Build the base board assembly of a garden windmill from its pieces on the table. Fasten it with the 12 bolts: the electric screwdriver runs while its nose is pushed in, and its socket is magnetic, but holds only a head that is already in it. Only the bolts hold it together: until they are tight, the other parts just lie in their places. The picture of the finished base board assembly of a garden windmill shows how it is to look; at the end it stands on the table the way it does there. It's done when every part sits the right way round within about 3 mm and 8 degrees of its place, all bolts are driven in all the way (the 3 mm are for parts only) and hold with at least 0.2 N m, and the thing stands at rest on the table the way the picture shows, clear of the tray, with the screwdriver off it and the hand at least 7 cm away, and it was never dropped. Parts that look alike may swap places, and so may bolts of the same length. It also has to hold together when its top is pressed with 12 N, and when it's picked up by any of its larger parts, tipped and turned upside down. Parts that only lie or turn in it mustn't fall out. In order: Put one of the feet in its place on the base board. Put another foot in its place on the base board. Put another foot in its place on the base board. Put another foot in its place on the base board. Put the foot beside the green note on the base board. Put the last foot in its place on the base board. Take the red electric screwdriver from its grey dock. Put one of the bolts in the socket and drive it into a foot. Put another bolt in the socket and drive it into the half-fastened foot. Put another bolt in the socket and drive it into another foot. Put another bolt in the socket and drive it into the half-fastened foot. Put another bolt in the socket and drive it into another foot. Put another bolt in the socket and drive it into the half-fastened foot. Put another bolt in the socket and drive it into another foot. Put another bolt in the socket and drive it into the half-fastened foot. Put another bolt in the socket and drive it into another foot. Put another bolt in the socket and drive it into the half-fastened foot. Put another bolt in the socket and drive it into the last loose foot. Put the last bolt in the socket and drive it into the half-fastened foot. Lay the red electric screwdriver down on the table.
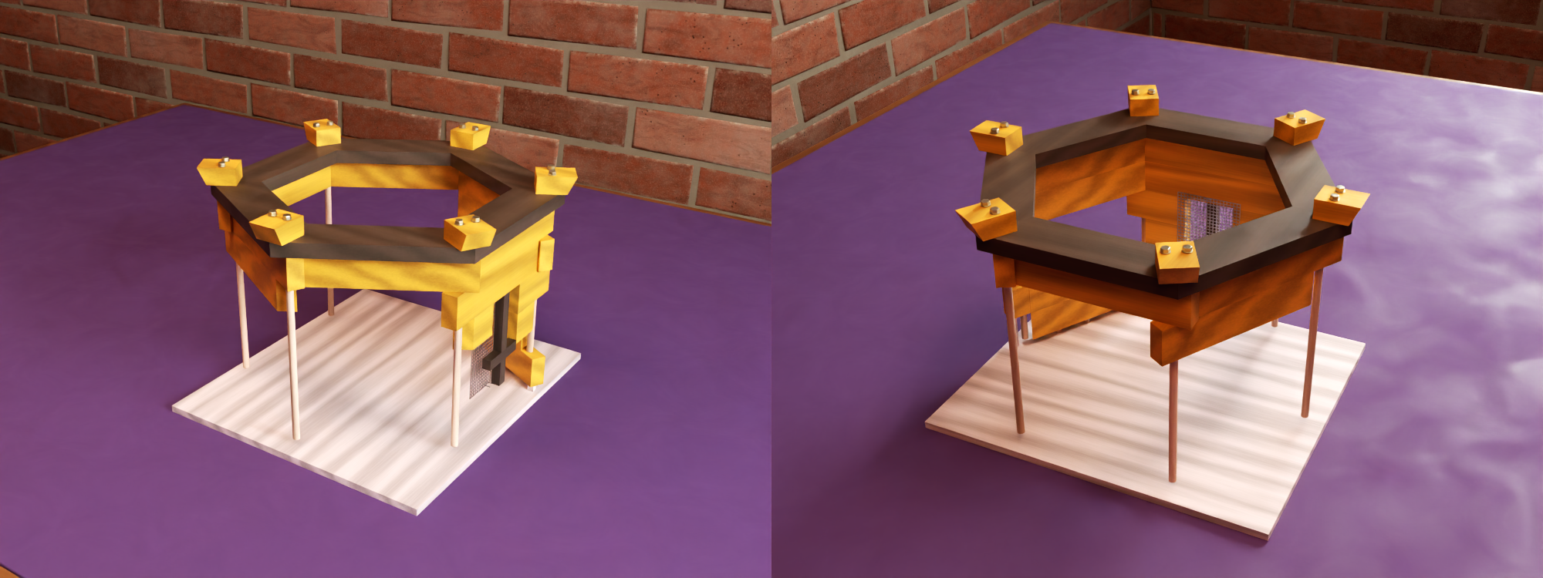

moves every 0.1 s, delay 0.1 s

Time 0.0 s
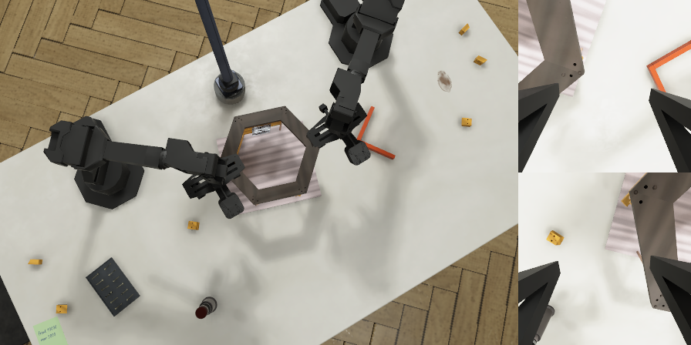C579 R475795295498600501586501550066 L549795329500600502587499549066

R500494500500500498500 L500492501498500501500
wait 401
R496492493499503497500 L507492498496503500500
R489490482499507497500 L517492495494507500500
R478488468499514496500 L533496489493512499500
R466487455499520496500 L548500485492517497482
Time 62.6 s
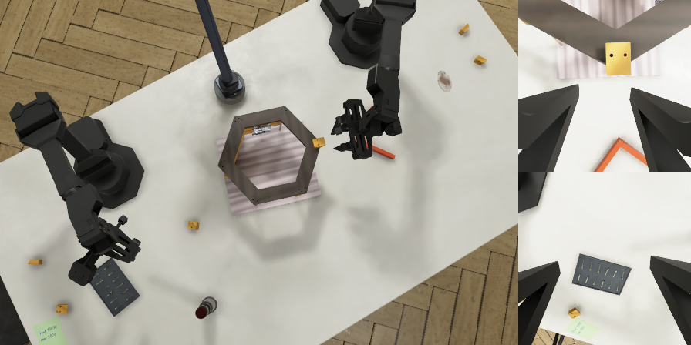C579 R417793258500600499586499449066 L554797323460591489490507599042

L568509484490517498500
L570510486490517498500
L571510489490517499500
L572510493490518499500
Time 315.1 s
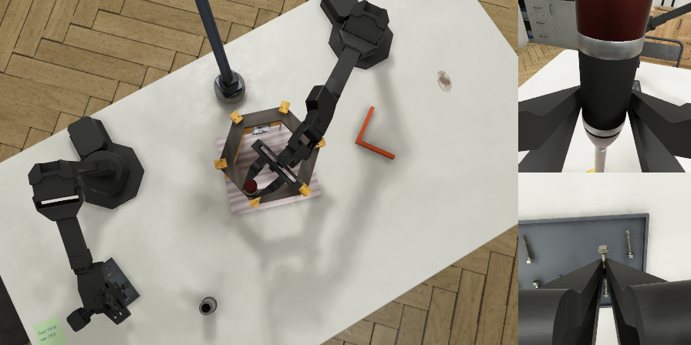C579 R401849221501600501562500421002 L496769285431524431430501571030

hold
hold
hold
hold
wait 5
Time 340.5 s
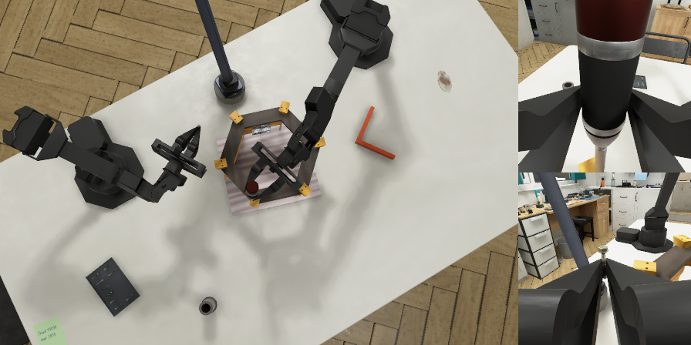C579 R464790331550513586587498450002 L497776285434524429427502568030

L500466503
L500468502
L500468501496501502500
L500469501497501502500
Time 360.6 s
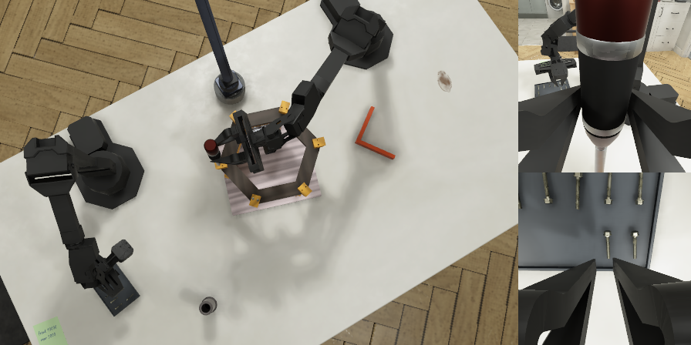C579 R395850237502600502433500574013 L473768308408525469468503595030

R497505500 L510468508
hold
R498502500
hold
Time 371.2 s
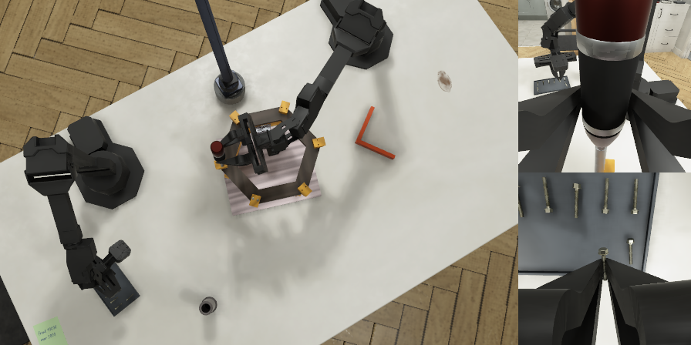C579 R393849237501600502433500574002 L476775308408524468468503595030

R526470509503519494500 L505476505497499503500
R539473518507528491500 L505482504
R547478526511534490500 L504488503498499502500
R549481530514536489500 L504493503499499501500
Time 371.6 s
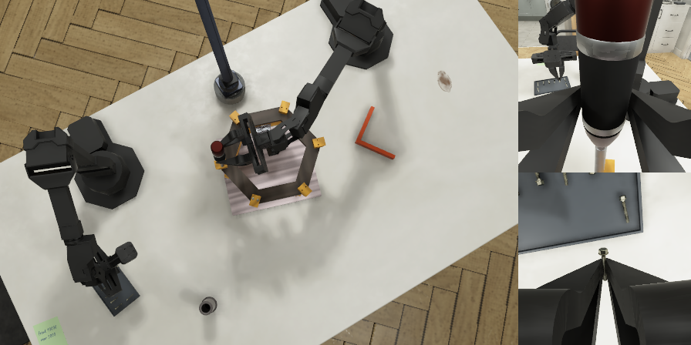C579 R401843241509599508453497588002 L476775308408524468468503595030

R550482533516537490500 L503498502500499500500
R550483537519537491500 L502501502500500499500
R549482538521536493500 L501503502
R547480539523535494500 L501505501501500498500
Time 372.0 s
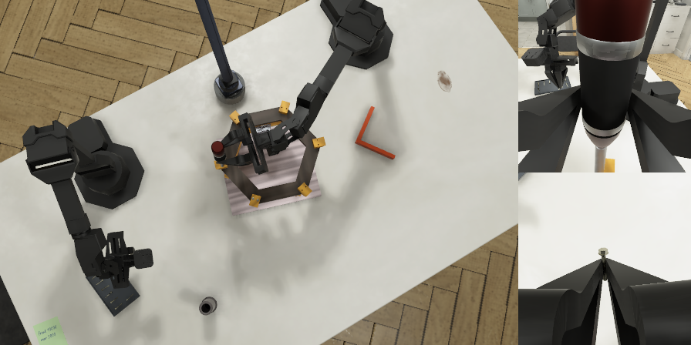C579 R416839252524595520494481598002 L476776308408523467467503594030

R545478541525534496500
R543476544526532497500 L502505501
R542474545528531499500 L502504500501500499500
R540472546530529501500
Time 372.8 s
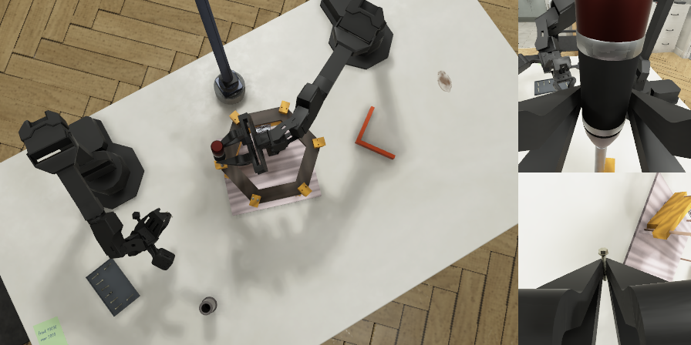C579 R442825279547573550557432546002 L476776308408524468468504595030

R527462548537521510500
R525461549538518511500
R521461548540516513500
R518461548541514515500
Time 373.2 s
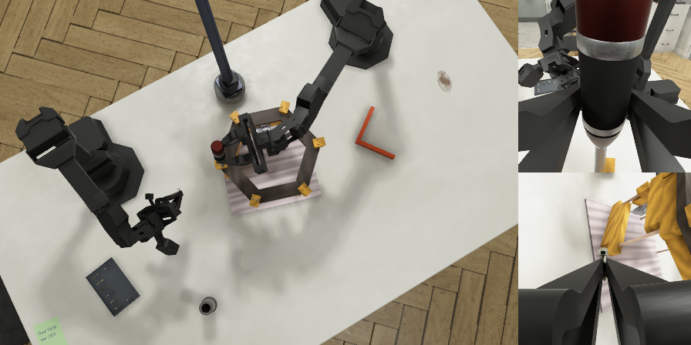C579 R451815293553555565573431498002 L476776308408524468468503595030

R515459547541511518500 L502504500
R513457548541509519500
R511456549540505520500
R510457549537503519500
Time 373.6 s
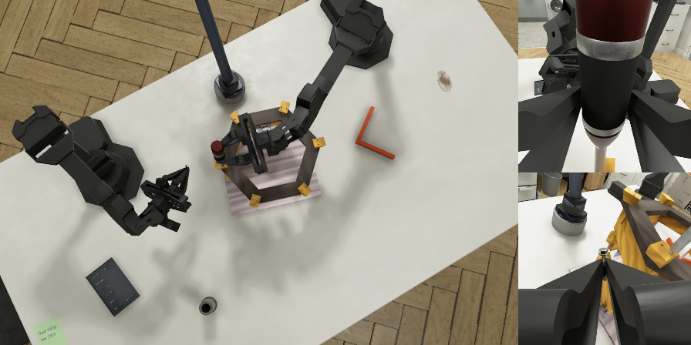C579 R456803308553533578583461460002 L476776308408524468468503595030

R510461545531501516500
R510467540523500512500
R510475531514500506500
R509481522
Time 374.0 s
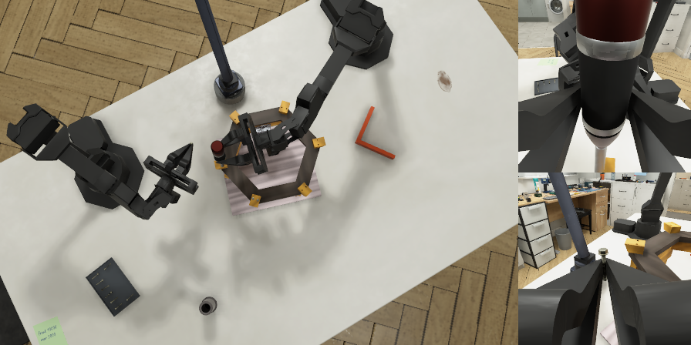C579 R460793322550515585587495450002 L476776308408524468468504595030

R506486513
hold
hold
hold
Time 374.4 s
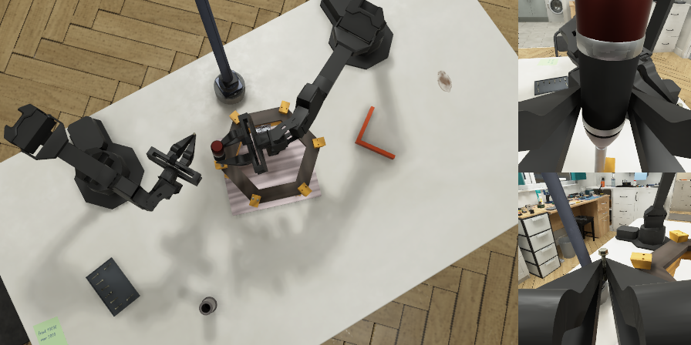C579 R461790326550513586587498450002 L476776308408524468468504595030

hold
hold
hold
hold
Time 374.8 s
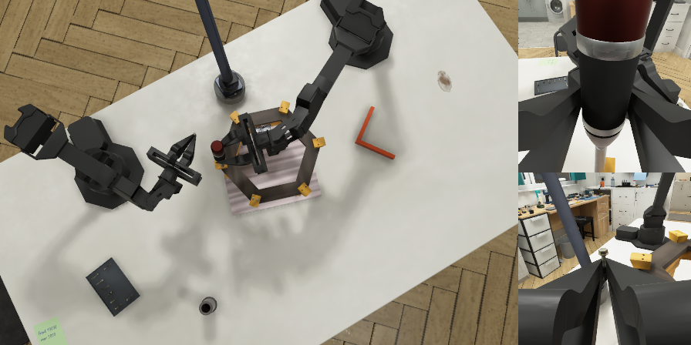C579 R461790326550512586587498450002 L476776308408524468468504595030

hold
hold
L503504500
hold
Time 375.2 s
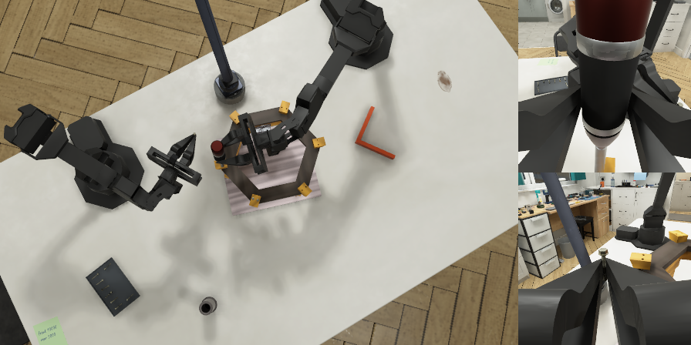C579 R461790326550512586587498450002 L476776308408524468468504595030

hold
hold
hold
L503503500
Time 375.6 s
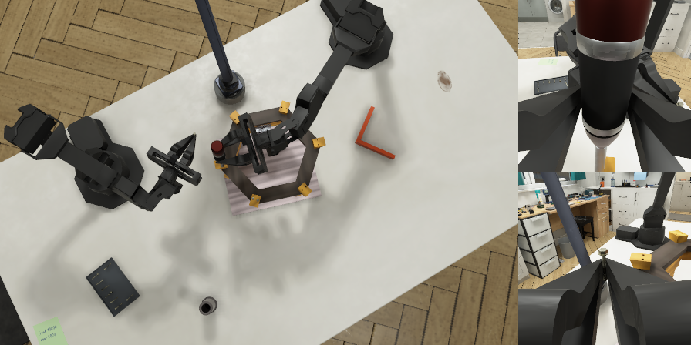C579 R461790326550512586587498450002 L476777308408524468468504595030

L503503499
hold
hold
L503503499
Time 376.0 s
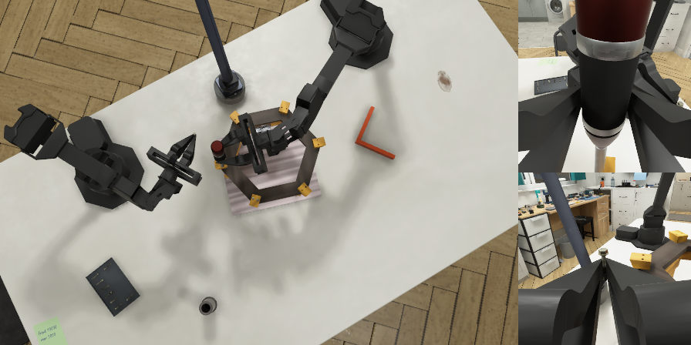C579 R461790326550512586587498450002 L476777308408524468468504595030

L503504499
hold
hold
L503504500
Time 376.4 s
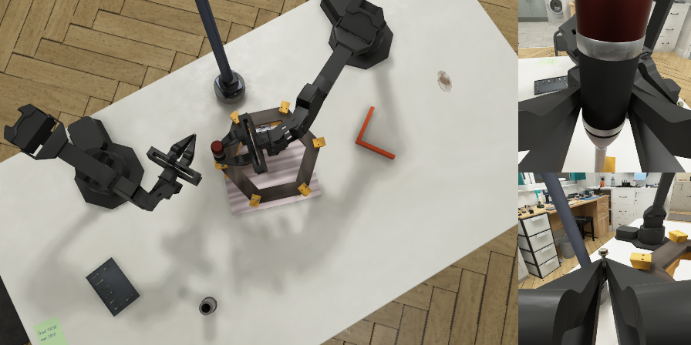C579 R461790326550512586587498450002 L476777308408524468468504595030

hold
hold
L502503499
hold
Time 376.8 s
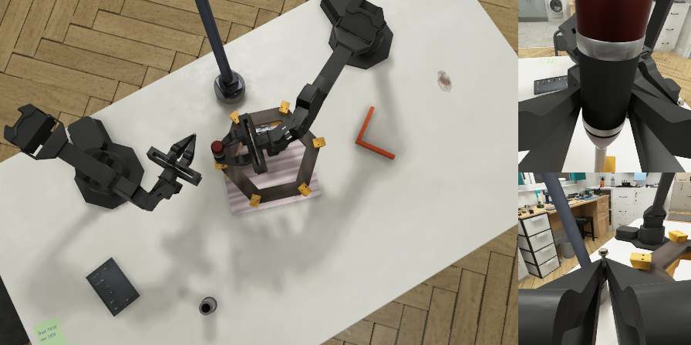C579 R461790326550512586587498450002 L476777308408524468468504595030

hold
hold
L502504500
hold
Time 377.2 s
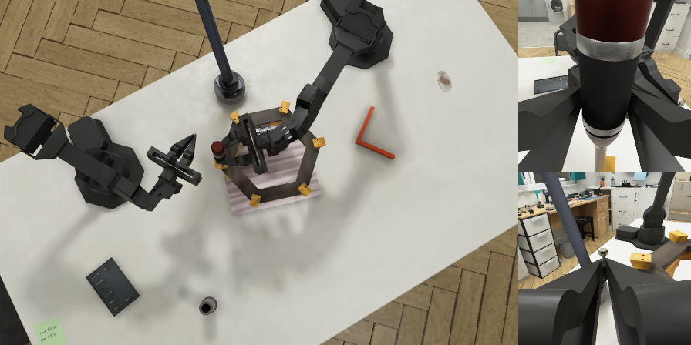C579 R461790326550512586587498450002 L476777308408524468467503594030

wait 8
L502491502500499500500
L502469506497497503500
L501458508495497504500
L501458508
L502458509
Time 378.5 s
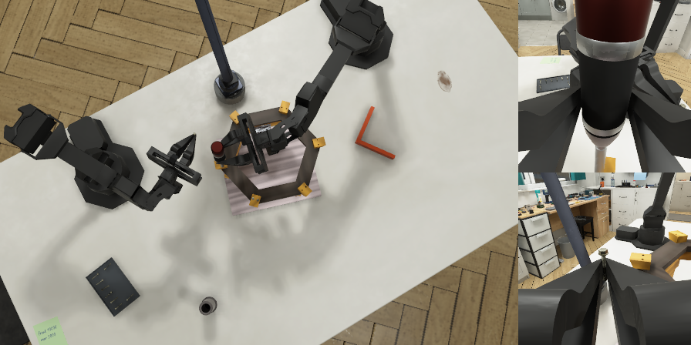C579 R462790326550512586587498450002 L476777308409524466465503594030

L502457509
L502457508496500505500
L502458506497500505500
L501461505497500504500
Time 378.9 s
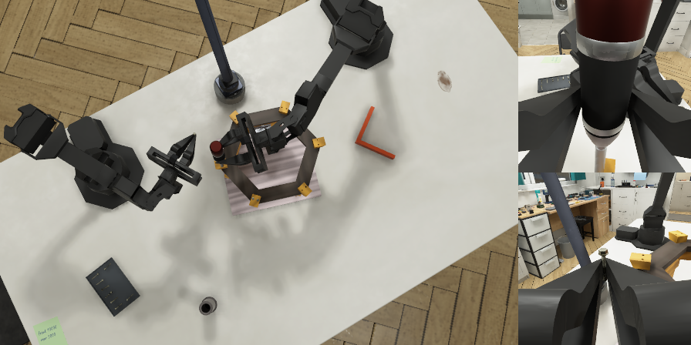C579 R462790326550512586587498450002 L475775308410525465465503594030

L500467503497501502500
L500470502
L500473502498501502500
L500476501
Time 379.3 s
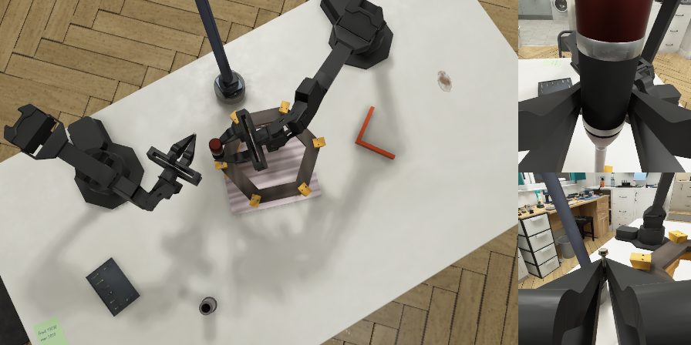C579 R462790326550512586587498450002 L475770308409525466465503594030

hold
hold
hold
hold
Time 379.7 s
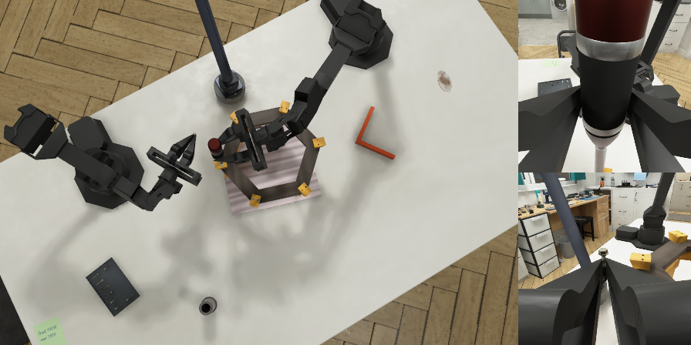C579 R462790326550512586587498450002 L475769308409525466466502594030

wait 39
R502494502500498498500 L501479503
R505495506500491498500 L500470506
R508496510499484499500 L498453514497501503500
R509496513499479499500 L494428528495502504500
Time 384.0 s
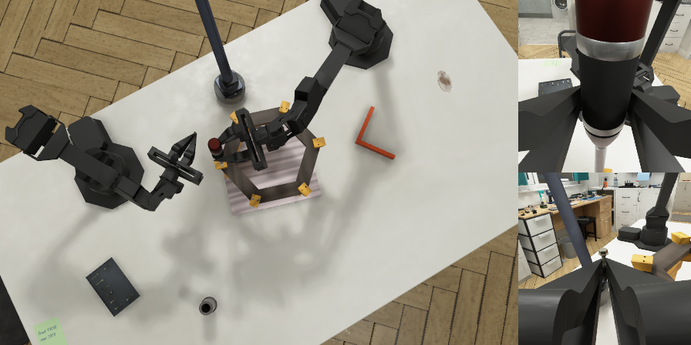C579 R462790327546512588589498454002 L475767308409525466465502594030

R508496513499480499500 L489413541493502505500
R505496510500483499500 L481414550493501505500
R503496507500488498500 L477430552493499505500
L477456548494499504500
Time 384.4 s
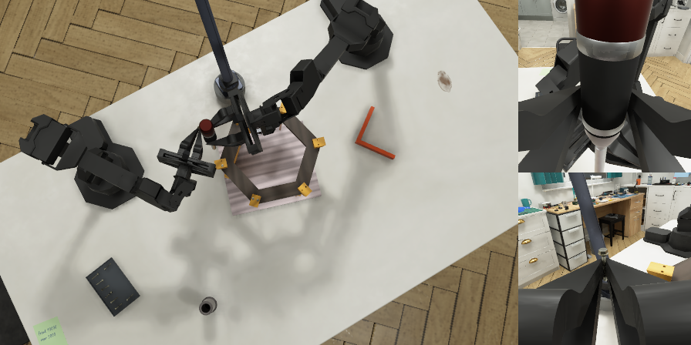C579 R464790331527513595596499473002 L470751317409524466465501594030

L482474541495499504500
L492483530
L500485521
L506480515
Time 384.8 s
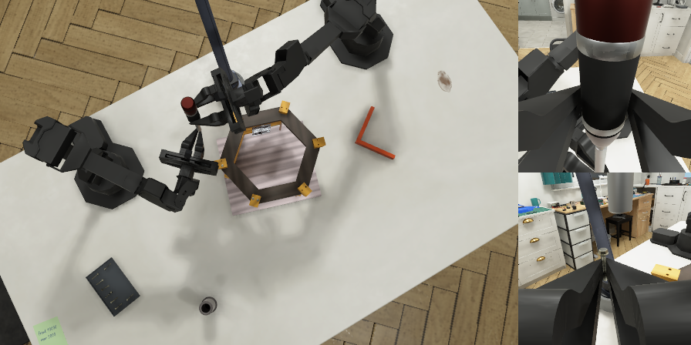C579 R464790331524513596597499476002 L461752327409525466465502594030

L508475513496499506500
L508472513
L508471513
L508471513
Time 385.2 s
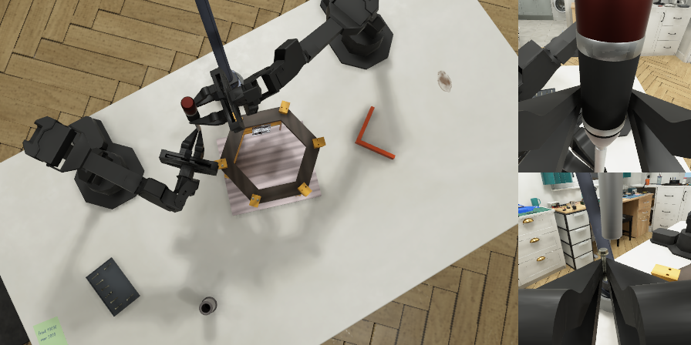C579 R464790331524513596597499476002 L461755328410524465464502593030

L508470513
hold
hold
L508467511
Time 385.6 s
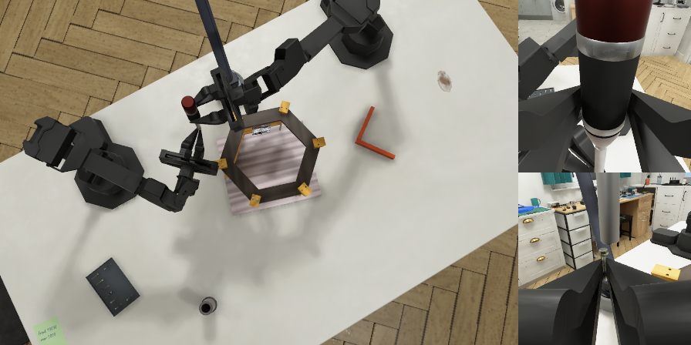C579 R464790331524513596597499476002 L461756329409524465464502593030

hold
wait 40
L507469511
L507471512
L506472513
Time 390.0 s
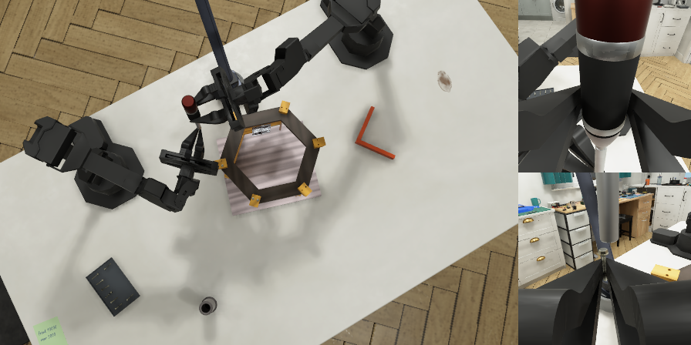C579 R464790331524513596597499476002 L461756329409524465464502593030

L506472514
L506472514
L506473514
L506473512
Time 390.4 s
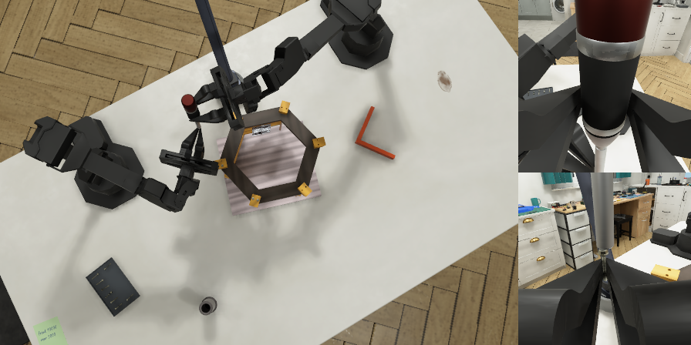C579 R464790331524513596597499476002 L461757330409524465465502593030

L507473511
L507472509
L508473509
hold
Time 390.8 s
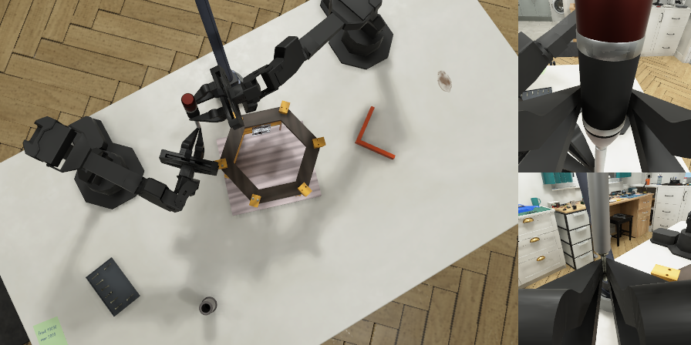C579 R464790331523513596597499476002 L461758331409524465465502593030

L507473509497499504500
L506473509
hold
L505472510
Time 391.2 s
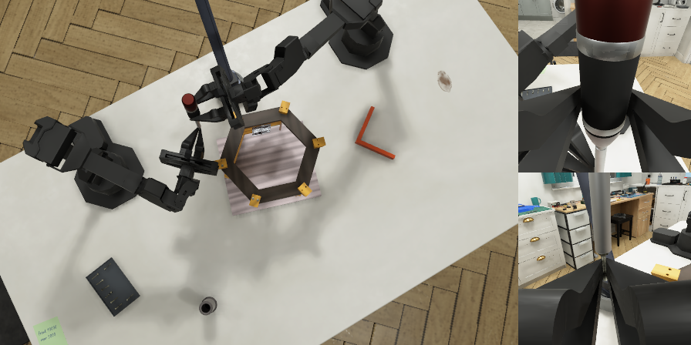C579 R464790331523513596597499477002 L461758331410524465464502593030

L505472510
hold
L505471510
hold
L505472510
L506473510
L506474510
hold
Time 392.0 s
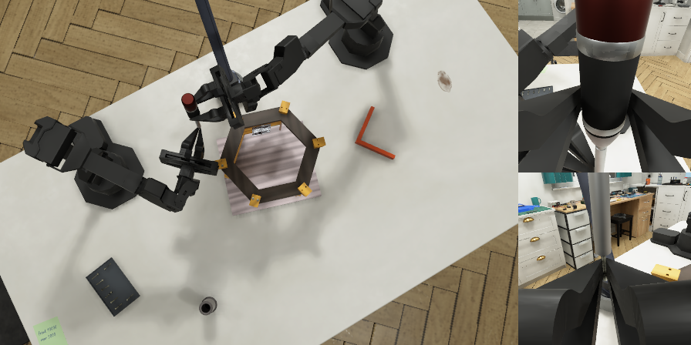C579 R464790331523513596597499477002 L461759331410524464464503593030

L506475509
hold
L505475508
hold
hold
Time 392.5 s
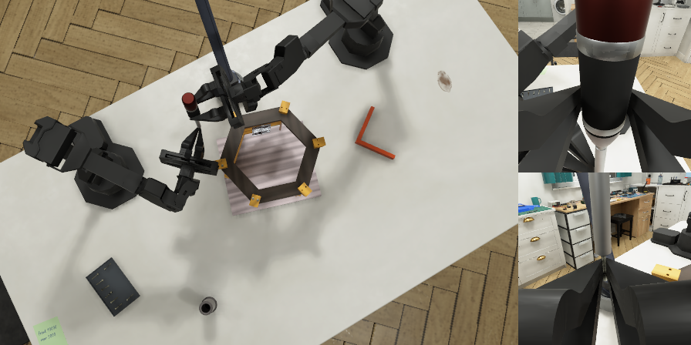C579 R464790331523513596597499477002 L461759331410524464464503593030

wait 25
R502495500500500498514 L505475508
L507472508497500505500
R501496500 L508469508496500505500
L508468508
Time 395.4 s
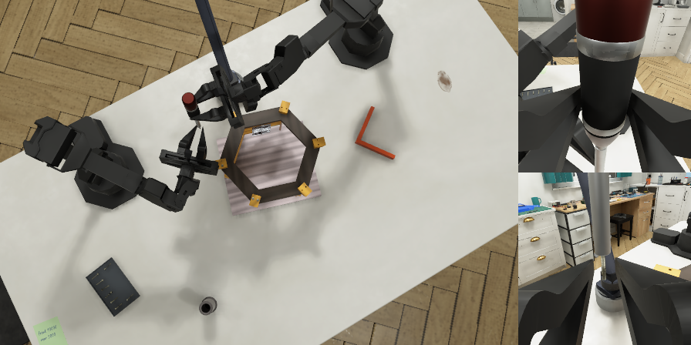C579 R464790331523513596597499477016 L461759332410524464464503593030

R501495499
R500495495
R499494490
R499494488
R499494486499501498495
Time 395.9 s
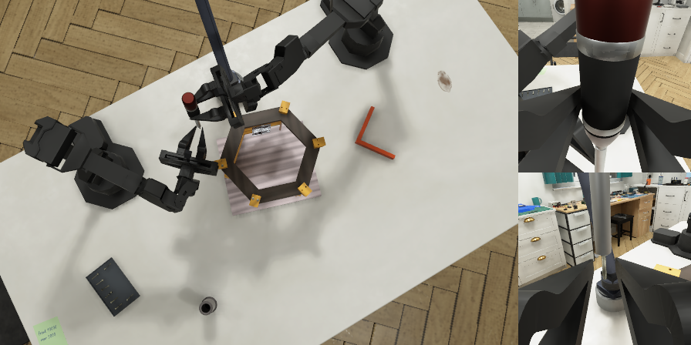C579 R464790331523513596597499477016 L461759332410523464464503593030

R498495480498501498500
R497500470495503499495
R499511457490507502497
R500523447485512504504
